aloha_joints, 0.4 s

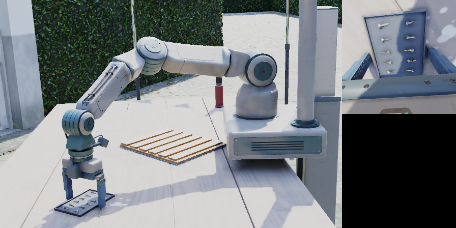R joints -17 75 48 62 -53 63 2, 583 410 13, 0 0 -100, -88 47 0, 110. Torso joints 509. Base. Camera 241 1649 574, 7 -97 -25, -100 -6 -4
[-0.290, 1.309, 0.832, 1.076, -0.928, 1.102, 0.030, 1.00, 0.509, 0.000, 0.000, 0.000]

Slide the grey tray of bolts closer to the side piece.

[-0.285, 1.300, 0.830, 1.098, -0.929, 1.093, 0.036, 0.78, 0.509, 0.000, 0.000, 0.000]
